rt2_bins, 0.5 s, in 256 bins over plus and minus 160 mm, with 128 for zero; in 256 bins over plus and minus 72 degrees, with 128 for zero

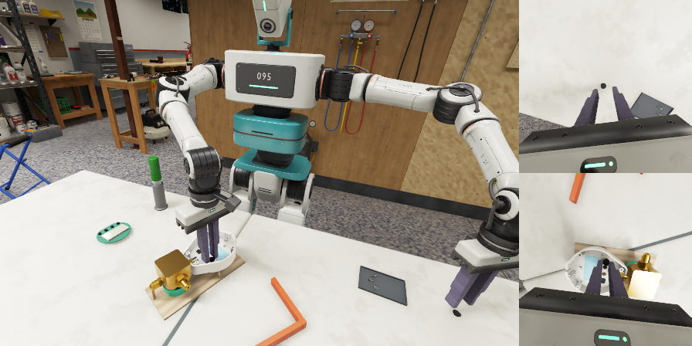R 547 19 69, 0 1 -100, 91 -41 -1, 14. L 420 606 49, 0 0 -100, 51 -86 0, 33. Base. Camera 933 280 540, -84 -30 -45, -36 93 4

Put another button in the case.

0 128 127 117 128 128 128 232 128 128 128 128 128 128 188 128 128 128
